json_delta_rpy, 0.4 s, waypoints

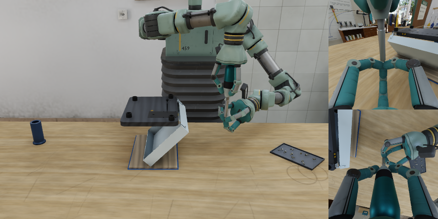R 542 84 236, 1 -3 -100, 18 98 -3, 23, tips 0 -19 146, 18 11 146, -15 9 146. L 544 78 126, 70 -71 -8, -60 -64 48, 0, tips 0 8 132, 7 -4 132, -7 -4 131. Base. Camera 1416 -90 515, -93 -4 -37, -4 100 -1

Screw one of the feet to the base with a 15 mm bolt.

{"right": {"position": {"x": -1.5, "y": 0.9, "z": 0.7}, "rotation": {"roll": -0.9, "pitch": -1.2, "yaw": -7.6}, "grip": 0.06, "thumb": {"thumb_x": 2.0, "thumb_y": 23.0, "thumb_z": -14.0}, "index": {"index_x": -33.2, "index_y": -20.8, "index_z": -26.0}, "middle": {"middle_x": 28.0, "middle_y": -14.8, "middle_z": -20.9}}, "left": {"position": {"x": -0.1, "y": 0.0, "z": 0.8}, "rotation": {"roll": -0.1, "pitch": 0.0, "yaw": -0.1}, "thumb": {"thumb_x": 0.0, "thumb_y": -4.0, "thumb_z": -3.0}, "index": {"index_x": -6.0, "index_y": 4.0, "index_z": -5.0}, "middle": {"middle_x": 6.0, "middle_y": 4.0, "middle_z": -3.9}}, "base": {"forward": 0.0, "left": -0.1, "turn_left": 0.0}}
